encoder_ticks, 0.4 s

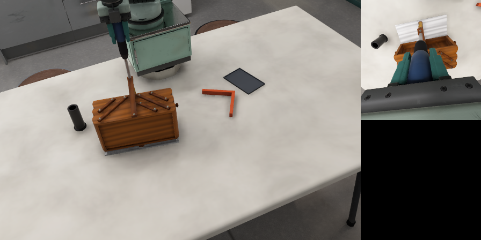R joints 21 -4 -11 136 -1 47 -18, 238 -179 334, 1 0 -100, 22 97 0, 34. Camera 1240 -337 920, -67 22 -70, 39 92 -8
2283,2005,1924,3594,2036,2588,1842,34

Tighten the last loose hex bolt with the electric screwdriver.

2285,1995,1922,3605,2034,2586,1840,1
